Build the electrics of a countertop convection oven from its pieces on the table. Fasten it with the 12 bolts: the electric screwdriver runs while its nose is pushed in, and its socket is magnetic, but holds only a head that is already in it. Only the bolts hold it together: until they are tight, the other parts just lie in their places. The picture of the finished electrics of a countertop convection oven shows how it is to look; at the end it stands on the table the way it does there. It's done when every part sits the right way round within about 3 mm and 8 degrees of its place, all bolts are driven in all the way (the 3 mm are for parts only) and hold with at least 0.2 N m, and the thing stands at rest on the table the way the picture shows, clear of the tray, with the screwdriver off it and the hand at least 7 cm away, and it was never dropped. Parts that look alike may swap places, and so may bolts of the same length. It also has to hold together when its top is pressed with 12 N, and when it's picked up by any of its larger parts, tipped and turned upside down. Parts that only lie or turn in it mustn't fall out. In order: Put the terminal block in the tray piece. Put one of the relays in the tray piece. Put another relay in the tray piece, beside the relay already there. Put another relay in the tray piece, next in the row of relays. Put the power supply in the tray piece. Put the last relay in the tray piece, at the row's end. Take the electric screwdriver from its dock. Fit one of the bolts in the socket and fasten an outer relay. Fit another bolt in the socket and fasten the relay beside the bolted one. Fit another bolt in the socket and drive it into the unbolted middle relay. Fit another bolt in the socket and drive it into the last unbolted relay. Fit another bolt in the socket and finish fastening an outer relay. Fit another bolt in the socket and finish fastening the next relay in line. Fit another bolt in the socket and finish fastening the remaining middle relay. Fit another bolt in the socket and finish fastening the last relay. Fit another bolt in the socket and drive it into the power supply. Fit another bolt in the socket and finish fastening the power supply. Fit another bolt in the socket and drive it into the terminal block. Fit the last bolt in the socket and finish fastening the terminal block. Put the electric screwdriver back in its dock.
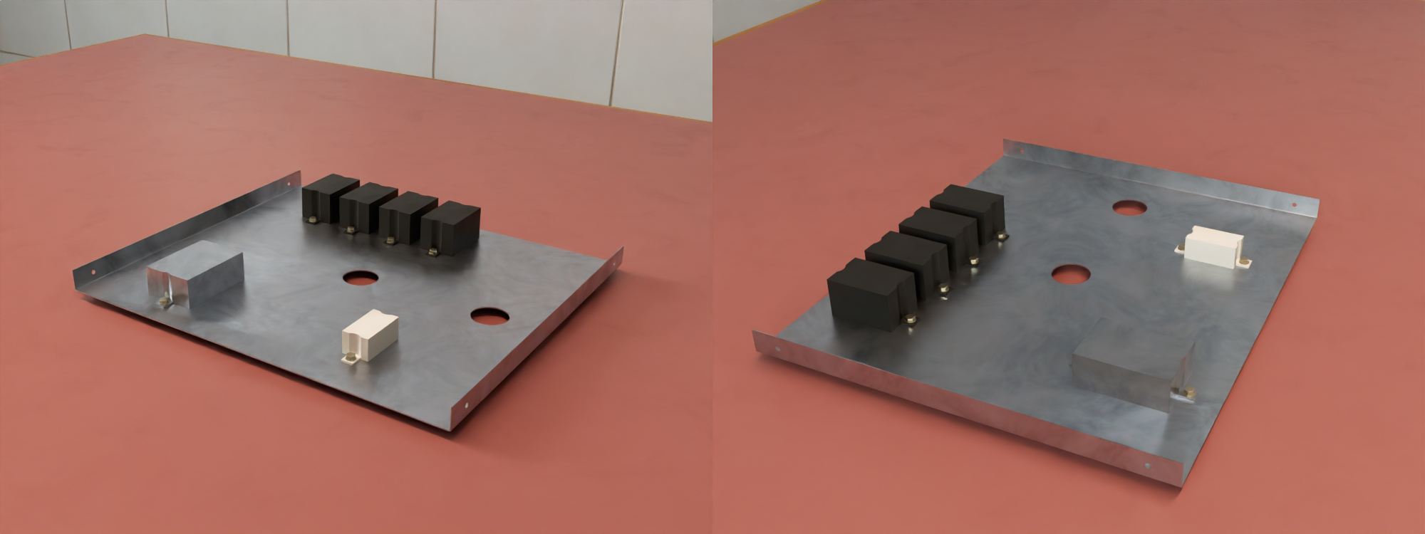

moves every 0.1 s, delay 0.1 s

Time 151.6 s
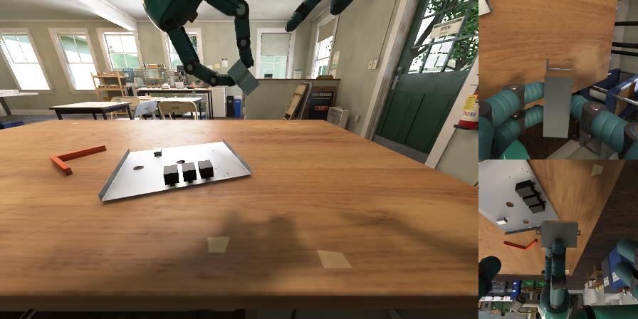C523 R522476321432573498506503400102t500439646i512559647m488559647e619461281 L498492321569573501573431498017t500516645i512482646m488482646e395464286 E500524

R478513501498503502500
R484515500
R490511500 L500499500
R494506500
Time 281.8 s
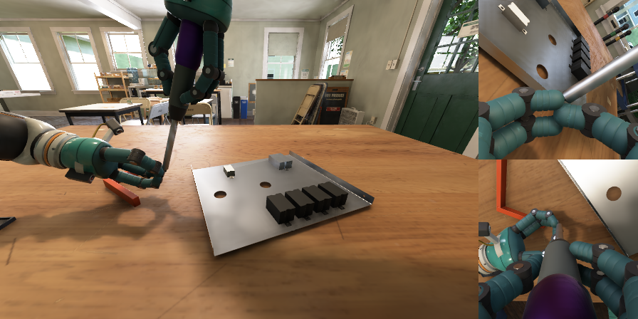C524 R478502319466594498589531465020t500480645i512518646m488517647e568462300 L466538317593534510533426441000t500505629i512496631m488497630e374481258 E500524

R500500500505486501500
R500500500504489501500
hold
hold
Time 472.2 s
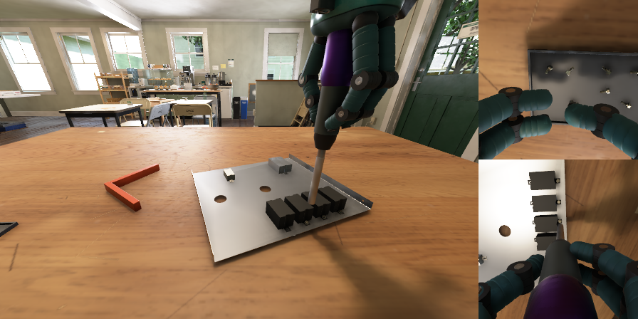C525 R529515307501600502537502407020t500481645i512518646m488519647e601465290 L394549291507600501400507494009t500514629i512487630m488487630e364455230 E500524

L505501498
hold
hold
hold
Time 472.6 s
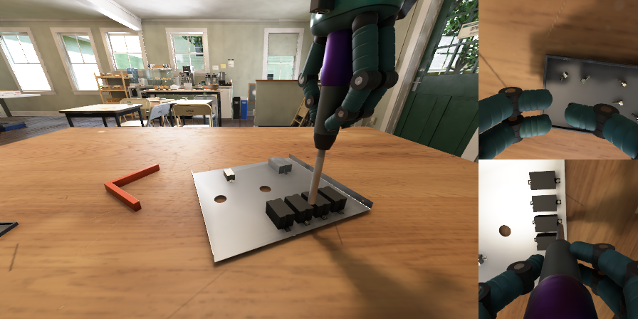C525 R529515307501600502537502407020t500481645i512518646m488519647e601465290 L397550290509600500401509488009t500514629i512487630m488487630e364455231 E500524

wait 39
L500501500501501500500
L500503500501504500500
L500506499502509500500
L501511498504516499500
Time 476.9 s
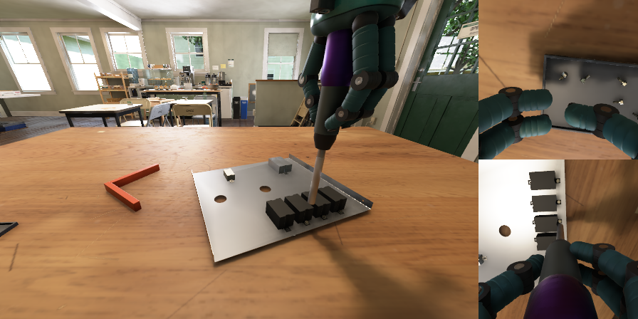C525 R529515307501600502537502407020t500481645i512518646m488519647e601465290 L397550290509600501401509490009t500514629i512487630m488487630e364455231 E500524

L502515496505520499500t500499500i500501500
L502518496505522499500
L503518496505521499500
L502514497504515500500
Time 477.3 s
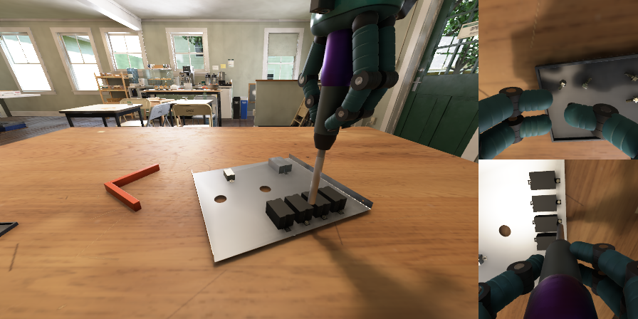C525 R529515307501600502537502407020t500481645i512518646m488519647e601465290 L397556289511599505402510518009t500513629i512488630m488487630e364457231 E500524

L501510498502509500500
L501506500
hold
hold
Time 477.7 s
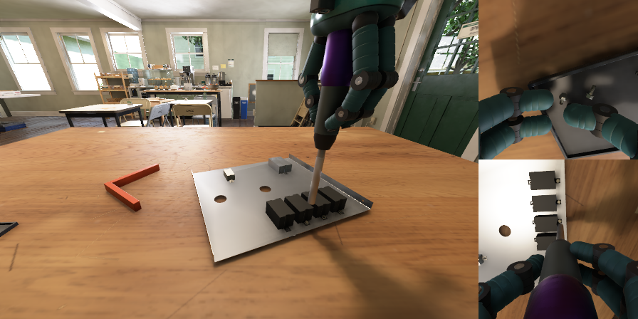C525 R529515307501600502537502407020t500481645i512518646m488519647e601465290 L398561289512599506406509534008t500513629i512488630m488487630e363459231 E500524

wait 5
L499501500
L499502500
L500503499
L500502500
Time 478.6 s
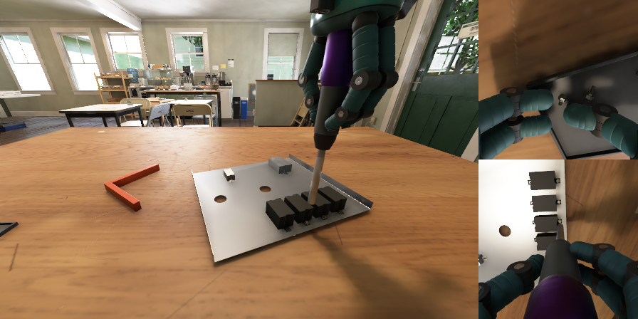C525 R529515307501600502537502407020t500481645i512518646m488519647e601465290 L398562289512599506406509534008t500513629i512488630m488487630e363459231 E500524

L500502500
L499503500
L499503500
L500500500
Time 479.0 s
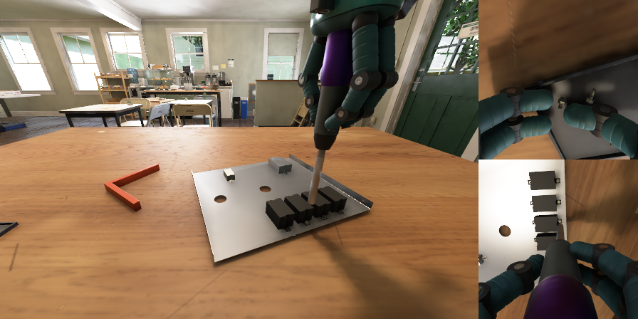C525 R529515307501600502537502407020t500481645i512518646m488519647e601465290 L398563289512599506406509534008t500513629i512488630m488488630e363459232 E500524

Lt500501501m500500501
L500500500
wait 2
Lm500500501
hold
Rt500530484 L499500500t500495500i500505500m500505500
hold
Lt500495500i500505500m500505500
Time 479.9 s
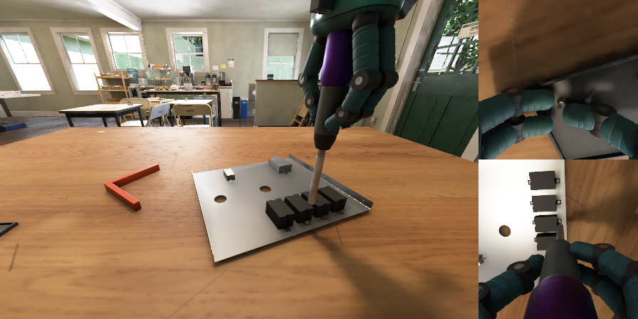C525 R529515307501600502537502407020t500481645i512518646m488519647e601465290 L398562288512599506406509534004t500511630i512490631m488490631e363459232 E500524

Lt500496500i500505500m500505500
Lt500501500i500500499m500500499
Li500500499
Lm500498500
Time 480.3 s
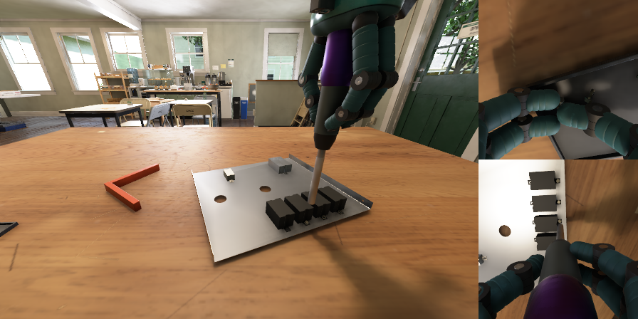C525 R529515307501600502537502407020t500481645i512518646m488519647e601465290 L398562288512599506406509534000t500508630i512493631m488494630e363459232 E500524

Lt500499499i500501500m500500501
hold
Lm500501500
hold
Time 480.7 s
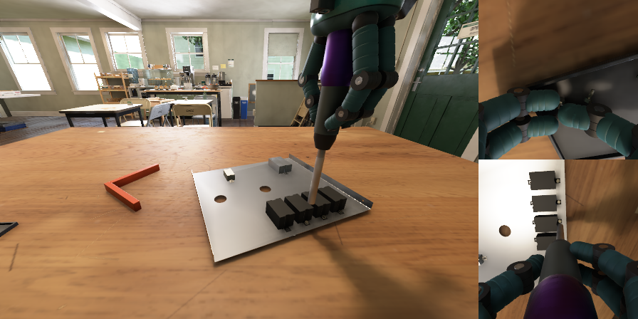C525 R529515307501600502537502407020t500481645i512518646m488519647e601465290 L398562288512599506406509534000t500509629i512493630m488493631e363459232 E500524

hold
hold
hold
hold
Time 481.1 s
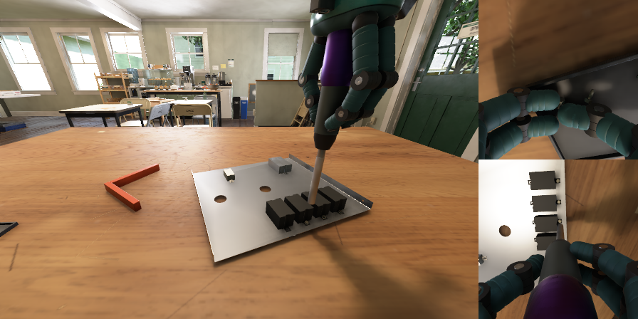C525 R529515307501600502537502407020t500481645i512518646m488519647e601465290 L398562288512599506406509534000t500508629i512493630m488493630e363459232 E500524

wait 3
Lt500498499i500503499m500502499
Lt500496498i500504498m500503498
L500499499t500495498m500504498
L500498499t500496498i500504498
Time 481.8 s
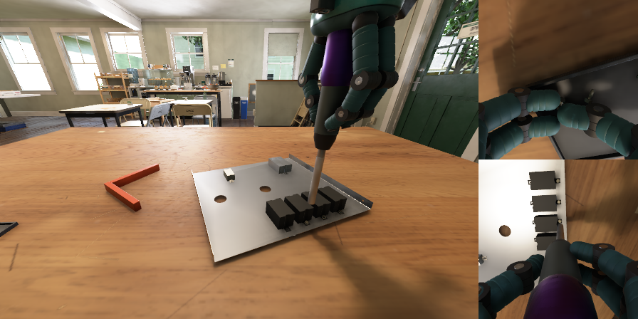C525 R529515307501600502537502407020t500481645i512518646m488519647e601465290 L398562288512599506406509534000t500508629i512493630m488495630e363459232 E500524

L500495500
L500493501t500499500i500501500m500501500
L500491501
L500490500
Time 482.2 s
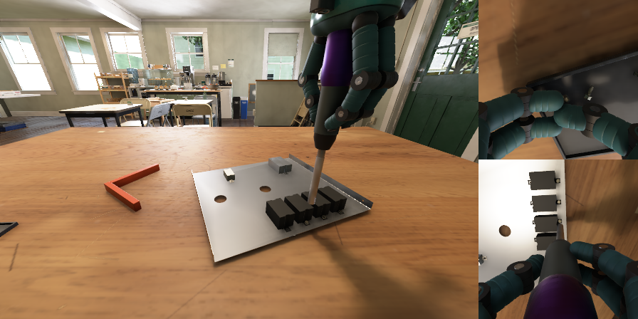C525 R529515307501600502537502407020t500481645i512518646m488519647e601465290 L398561288512599506406509534000t500505628i512496629m488496629e363458231 E500524

L500493500
hold
hold
hold
L500500500
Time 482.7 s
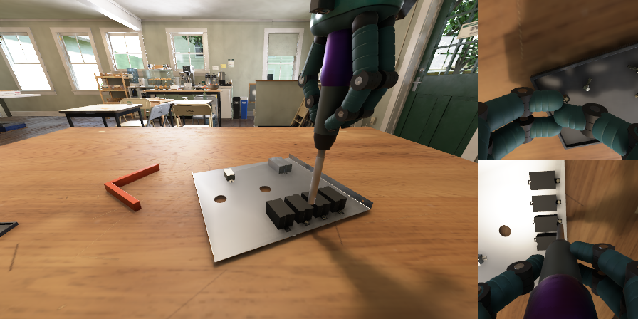C525 R529515307501600502537502407020t500481645i512518646m488519647e601465290 L398558289512599506406509534000t500505628i512495630m488496630e364456230 E500524

hold
hold
hold
hold
hold
hold
hold
Rm500472487
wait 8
L500500500500501500500
L501499501500504500500t500498499
L504498502500509500500
L507496503500518500500i500502500
L510495505500526500500
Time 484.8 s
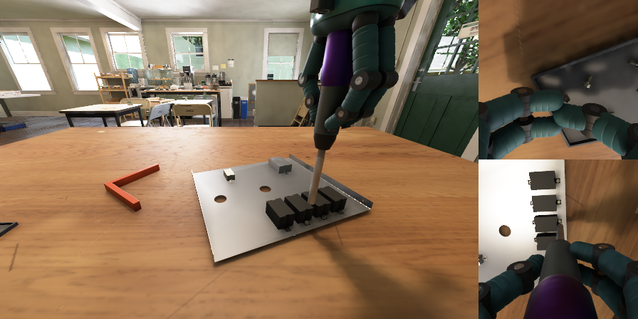C525 R529515307501600502537502407020t500481645i512518646m488519647e601465290 L398557289513599506409509540000t500505628i512495630m488496630e364457231 E500524

L513494506501532501500i500502499
L516494506501536502500m500502500
L517494505502538503500
L517494505503539505500
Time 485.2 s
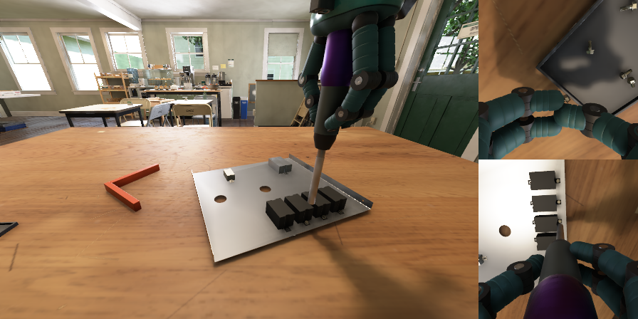C525 R529515307501600502537502407020t500481645i512518646m488519647e601465290 L404555291513599500436508577000t500505629i512496630m488496630e364460234 E500524

L517494505504539506500
L517494507505538507500
L516494506507538506500i500502499
L516494506508538505500e502501508
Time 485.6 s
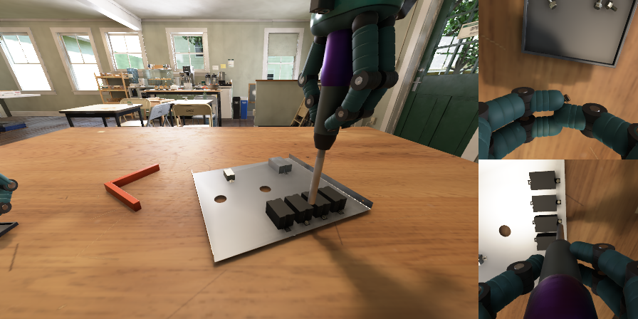C525 R529515307501600502537502407020t500481645i512518646m488519647e601465290 L411552294504600501489499599000t500505629i512496630m488496630e364465240 E500524

L516494505509538504500
L516495505509538503500
L514495505510539502500
L514497504510540500500
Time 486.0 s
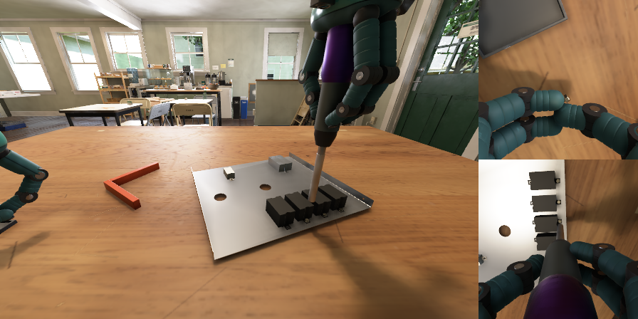C525 R529514307501600502537502407020t500481645i512518646m488519647e601465290 L418549297502599513545488588000t500505629i512496630m488496630e365464242 E500524

L513496505510539498500
L512496505510539497500
L513495505509540496500
L514495506509540494500
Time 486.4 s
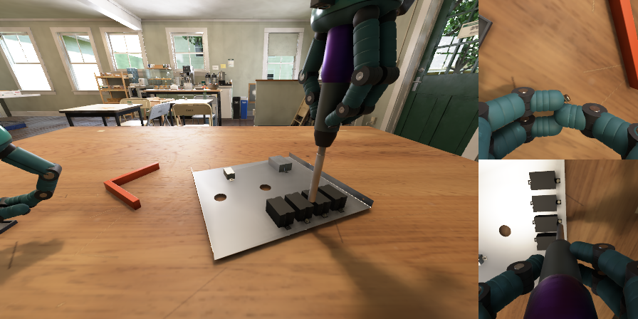C525 R529514307501600502537502407020t500481645i512518646m488519647e601465290 L424547299514596523586476545000t500505629i512496630m488496630e364462239 E500524

L514496507508538493500
L513497507507536492500
L514497507506533492500
L515497507505529491500e502509511
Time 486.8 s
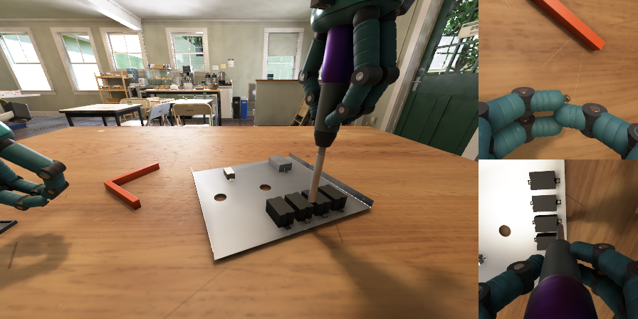C525 R529514307501600502537502407020t500481645i512518646m488519647e601465290 L430545302537591520593465489000t500505629i512496630m488496630e364462238 E500524

L516497507504524491500
L516497507504520490500
L515499507503515490500
L514498507503510490500
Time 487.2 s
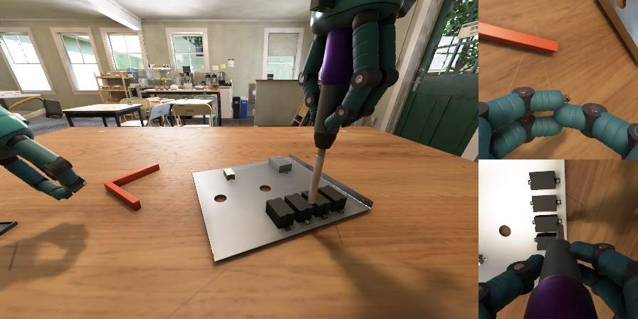C525 R529515307501600502537501407020t500481645i512518646m488519647e601465290 L438544305555583509576455454000t500505629i512496630m488496630e365468243 E500524

L514498507502505490500
R499498500500499500500 L514498506501501490500
R494495501500495501500 L515498506502500490500
R486491503501489503500 L515499506502500490500
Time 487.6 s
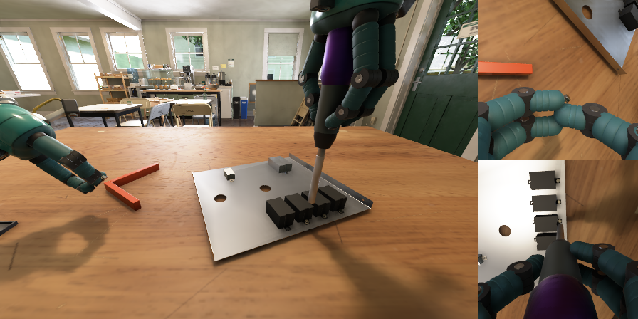C525 R529514307501600502537502407020t500481645i512518646m488519647e600465290 L444543308567574506564446446000t500505629i512496630m488496630e366474246 E500524

R476486507501480506500 L516499506501500489500
R467482511501472508500 L516499507501500489500
R463480512502469508500 L516500506502500490500
R461479511503467509500 L515500506502500490500
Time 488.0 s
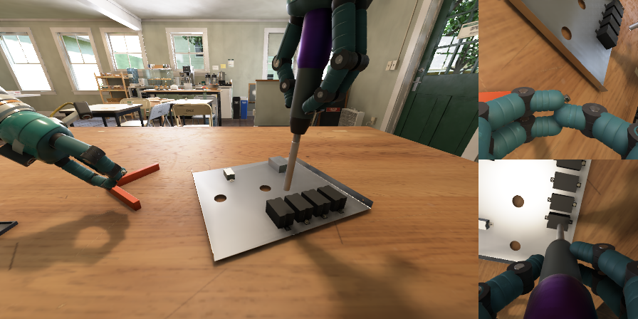C525 R519509310493600502561506421020t500481645i512518646m488519647e595465293 L451542311578562508555438444000t500505629i512496630m488496630e367481248 E500524

R460479510504466510500 L515500506501500490500
R459480509506466510500 L515499507501500490500
R456479510508466510500 L515499507501500489500
R457481511509467510500 L514500506501499490500
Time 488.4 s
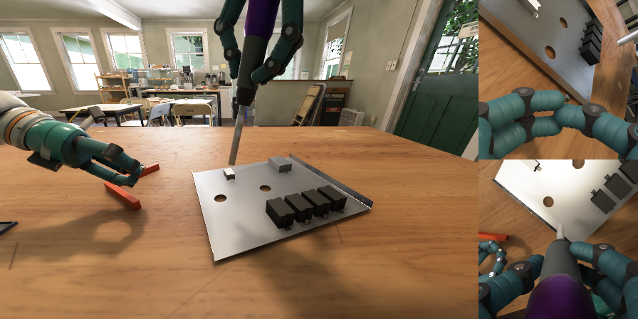C525 R501500314478598500590520461020t500481645i512518646m488519647e583465298 L458542314587549509545431443000t500505629i512496630m488496630e369489249 E500524

R461486510508470509500 L513501506501499491500
R469493508506477507500 L512500505501500492500e507514503
R478504505504486505500 L509500504501500494500
R486512502502494503500 L506500502501500497500
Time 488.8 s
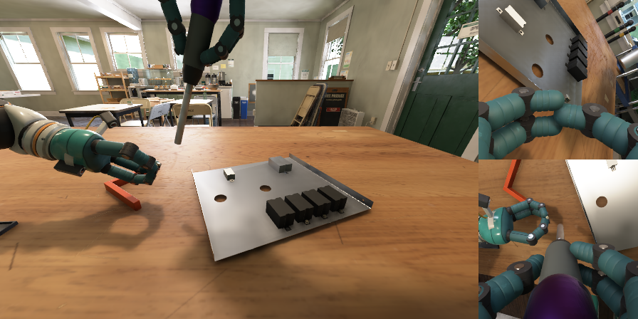C525 R483495318466594498594534505019t500481645i512518646m488519647e571465300 L464542317593537510535427442000t500505629i512496630m488496630e372498251 E500524

R493514500
R496508500
R498505500500500500500
hold
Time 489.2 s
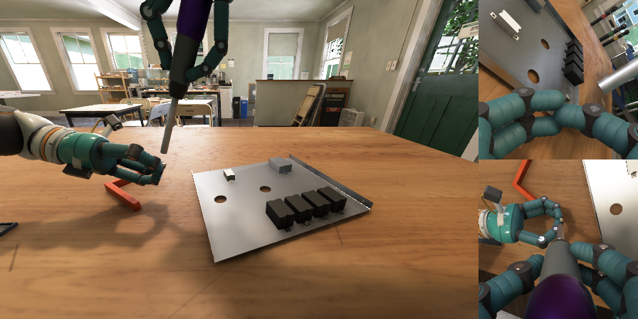C525 R479500318464593497593536511019t500481645i512518646m488519647e569469300 L465542317593534510533426441000t500505629i512496630m488496630e373500251 E500524

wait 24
Rt500530485
hold
hold
hold
hold
hold
R500501501
R499503503
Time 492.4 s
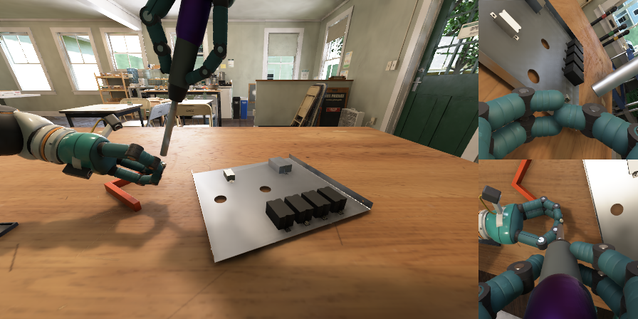C525 R479501319464593497592536511020t500481645i512518646m488519647e569469301 L465542317593534510533426441000t500505629i512496630m488496630e373500251 E500524

R498504504
R498504504
R498505502
R498505500
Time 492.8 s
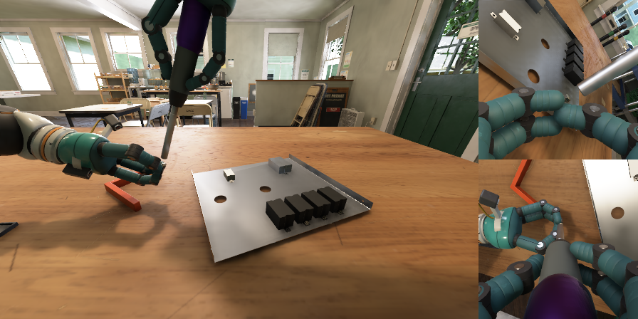C525 R478503320464593497593536511020t500481645i512518646m488519647e568470301 L465542317593534510533426441000t500505629i512496630m488496630e373500251 E500524

R499504499 L500499500
R499503499
R499503500
R499502500500499500500
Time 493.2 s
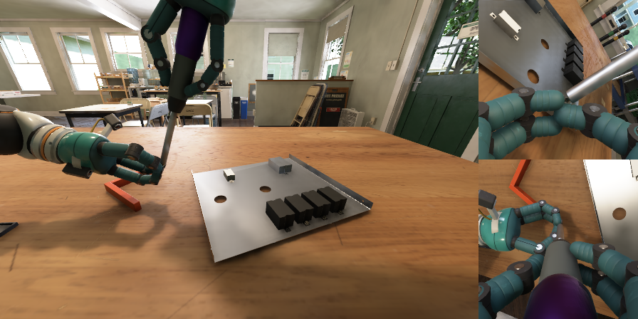C525 R477505320464593497592536511019t500481645i512518646m488519647e567472301 L465542317593534510533426441000t500505629i512496630m488496630e373500251 E500524

R500502500502496500500 Lt500498499m500502499
R500501499504490500500 Lt500497499i500503499
R501500499508478500500 Lt500498499i500502499
R500500499512467501500
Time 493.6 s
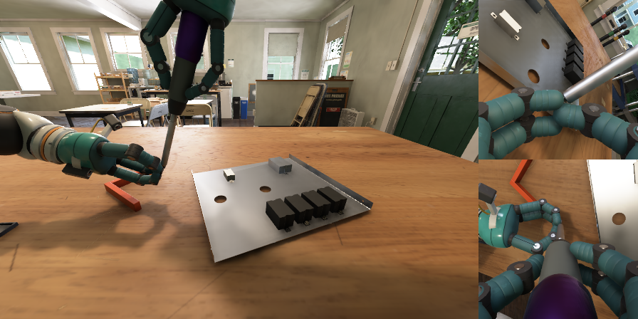C525 R477506320464593497591536523019t500481645i512518646m488519647e567472301 L465542317593534510533426441000t500505629i512496630m488496630e373500251 E500524

R500500499514462502500 Li500503499
R500500500512468502500
R500500500501497500500
R500499500491526499500
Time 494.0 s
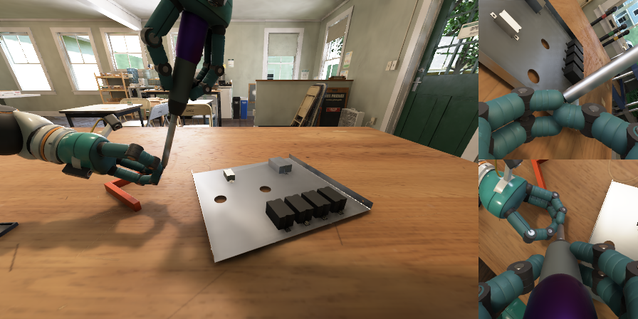C525 R477506320463593496569530566019t500481645i512518646m488519647e567473301 L465542317593534510533426441000t500505629i512496631m488496630e373500251 E500524

R500499500485541499500
R500499501483546499500 Li500503498
R500499501483546499500
R499500500482546498500
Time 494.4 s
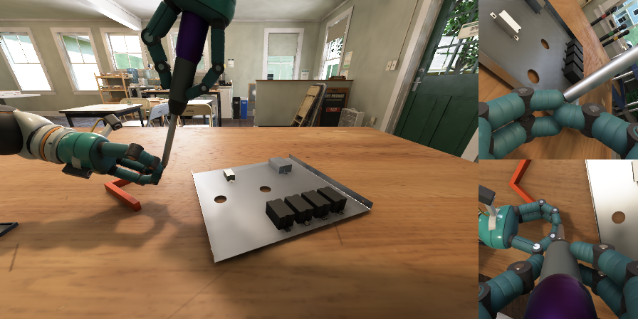C525 R477506320464593498593536507019t500481645i512518646m488519647e567472301 L465542317593534510533426441000t500505629i512496631m488496630e373500251 E500524

R499500500483546498500
R499500500486538499500
R499499500496511500500
R500499500504487501500
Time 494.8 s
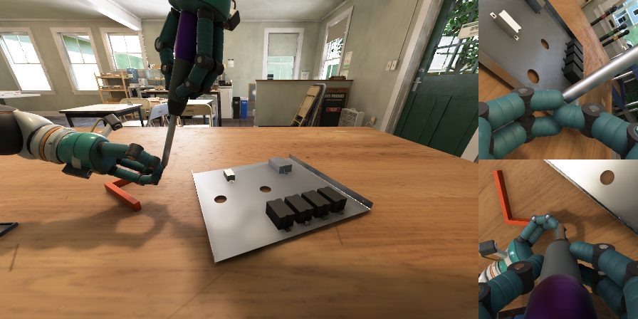C525 R477506320465594498581529448019t500481645i512518646m488519647e567471301 L465542317593534510533426441000t500505629i512496631m488496630e373500251 E500524

R499499500505486501500
hold
hold
R500500499
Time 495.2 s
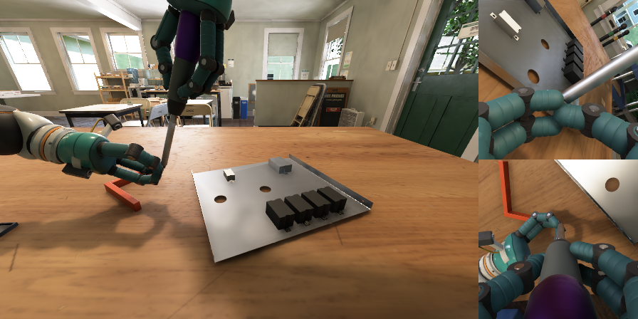C525 R477506320465594498587532462019t500481645i512518646m488519647e567471301 L465542317593534510533426441000t500505629i512496630m488496630e373500251 E500524

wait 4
L500500500i500502499
L500501500t500499499m500501499
L500503500t500499500m500501500
R500499500 L499505500i500501500
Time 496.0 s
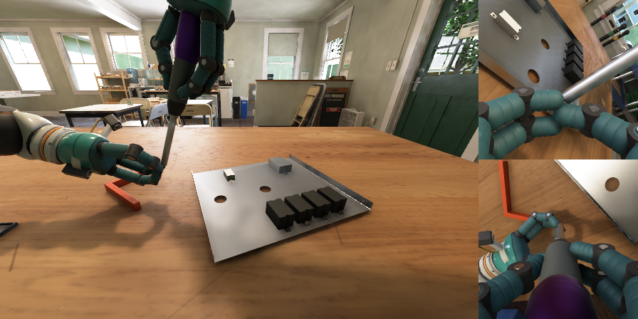C525 R477506320465594498587532462019t500481645i512518646m488519647e567471301 L465542317594534510533426441000t500505629i512496630m488496630e373500251 E500524

L497507499
L497508499t500499500m500501500
L498507499t500500499
Lt500500499
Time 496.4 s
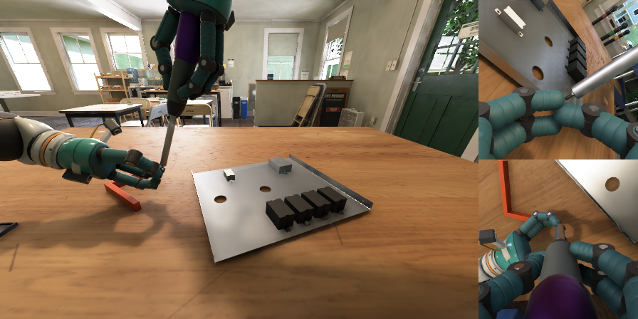C525 R477506320465594498587532462019t500481645i512518646m488519647e567471301 L464545317594534510533426441000t500505629i512497630m488496631e373501250 E500524

Lt500500499
L500500500m500500499
Lt500499500
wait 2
Lm500501500
hold
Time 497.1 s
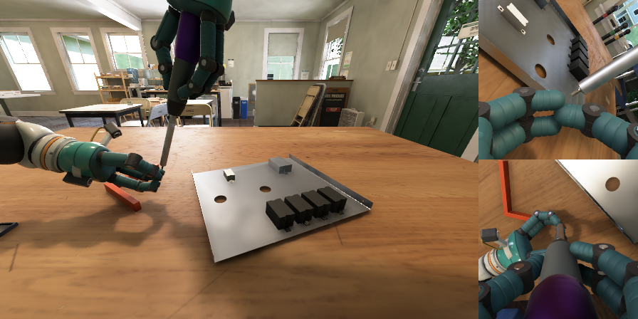C525 R477506320465594498587532462019t500481645i512518646m488519647e567471301 L464546317593534510533426441000t500505629i512497630m488496631e373502250 E500524

hold
hold
Rm500472486
hold
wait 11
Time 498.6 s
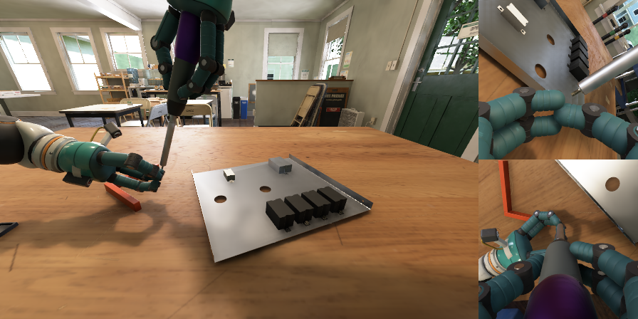C525 R477506320465594498587532462019t500481645i512518646m488518647e567471301 L464546317593534510533426441000t500505629i512497630m488496631e373502250 E500524

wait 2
R502499499500501499500 L499500499t500498499i500501499m500502499
R507500497499503498500 L494500497500500502500t500494496i500505497m500506497
R514502493498507497500 L488500495500501505500t500492495i500506496m500507496
R526504489497513494500 L480500492500501509500t500492494i500506496m500508495
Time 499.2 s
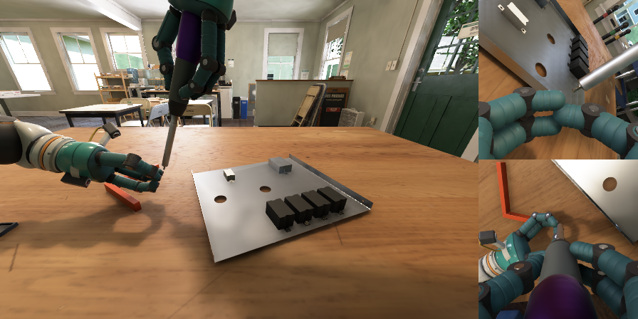C525 R478506320466594498586531460019t500481645i512518646m488518647e568471301 L463546317593535510534427441000t500504629i512498630m488496630e373501250 E500524

R536505485496518491500 L472499489500501513500t500494495i500504497m500506496
R542505483495522489500 L464499486499502517500t500499498i500500499m500502498
R546505482495525488500 L458500484499502519500t500505501i500494501m500496500
R547506482496526488500 L456501484499502519500t500510502i500489502m500491501
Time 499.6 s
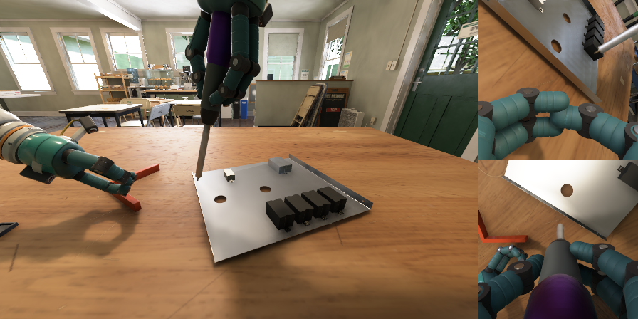C525 R493509314477597501576518438019t500481645i512518646m488518647e577469299 L451546312585552508546434441000t500503627i512499628m488497630e368489246 E500524

R546507481497525488500m500472487 L455501483499503520500t500507502i500492502m500493501
R541508481498523489500 L454501482499503520500t500507502i500493502m500493501
R535509482498520491500 L454501482499503520500t500504501i500496501
R525513487499514494500 L456502481499503520500t500503500
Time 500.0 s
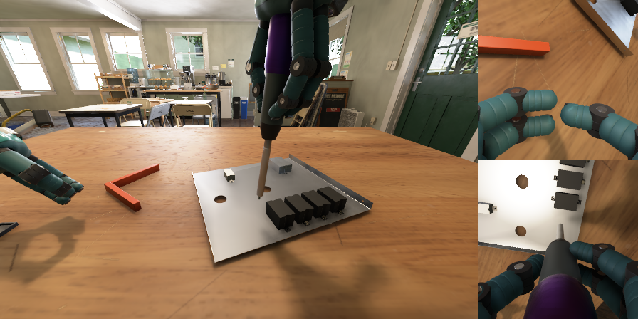C525 R513512306494600502550505413019t500481645i512518646m488518647e589467295 L431547304566575505562449440004t500511629i512490630m488490630e364473239 E500524

R516516492499508496500 L458502482499503521500i500498500
R507517496499504498500 L459502483499503520500
R502515499 L459501483498503519500
R500512500 L458501480498502520500
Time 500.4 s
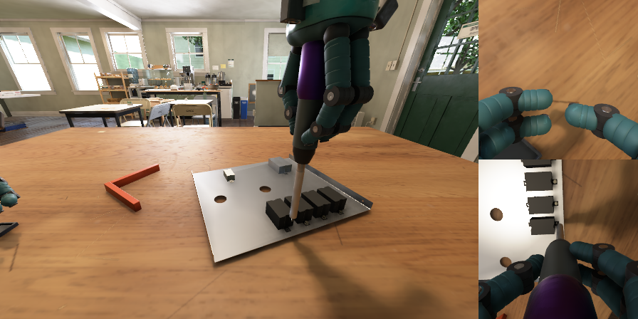C525 R521519303501600502536501407019t500481645i512518646m488518647e594469293 L412548296541591501572468438010t500514629i512487631m488487631e363461233 E500524

R499507501 L460501479498502520500
L465502483498503517500
R500500500 L471503488499502514500
L479502493499501510500
